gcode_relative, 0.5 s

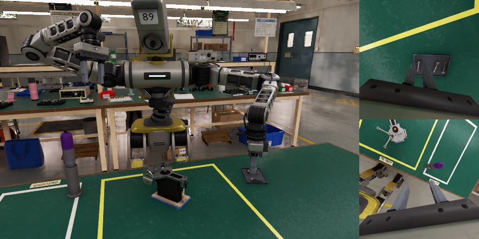R 307 -230 1138, 24 1 -97, 72 -67 18, 52. L 423 338 814, 0 0 -100, -94 35 0, 18. Base. Camera 1174 -16 1234, -95 10 -28, 11 99 -1

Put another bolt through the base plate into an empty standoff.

T2 G91 G1 X1.0 Y1.0 Z-28.5 A0.0 B0.0 C1.0 S17.6
